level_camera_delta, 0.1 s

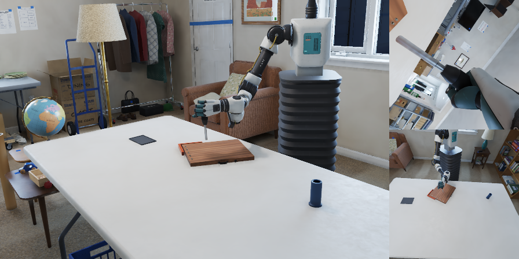R -32 460 1809, -93 6 35, -35 -6 -93, 0, tips 35 65 102, 20 38 68, 5 37 68, -10 34 62, -23 34 56. Base. Camera 692, -1 29 96, 100 4 0

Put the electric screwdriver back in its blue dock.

R516489508503504504500t499504498i501508489m500509489r500509489l500509496 B500500500
